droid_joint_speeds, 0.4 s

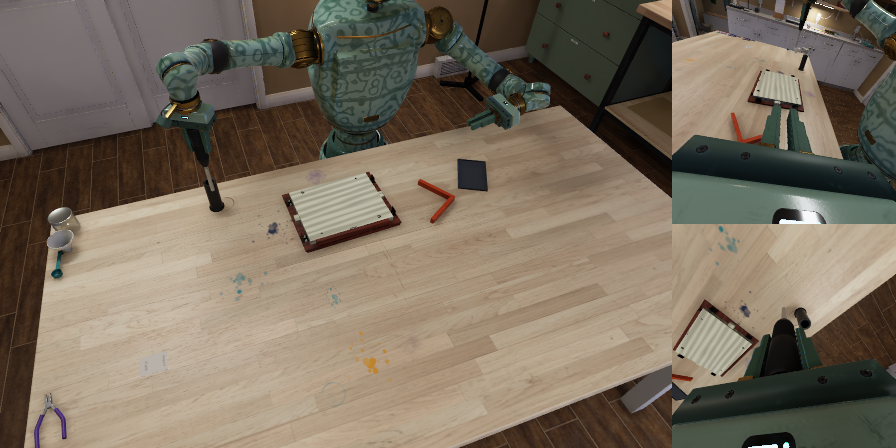R joints 145 69 -113 57 -143 143 -40, 472 -617 305, 0 0 -100, -50 -87 0, 33. L joints 52 44 -21 96 149 -93 149, 530 172 223, 0 -97 -24, -100 0 0, 11. Torso joints 214. Base. Camera 1466 -570 1030, -64 20 -74, 32 95 -1

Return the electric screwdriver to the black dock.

[0.04, 0.03, -0.02, 0.04, -0.03, 0.03, -0.01, 1.00, -0.02, 0.02, 0.01, 0.05, 0.00, 0.02, 0.01, 0.90, 0.000, -0.024, -0.001, 0.000]
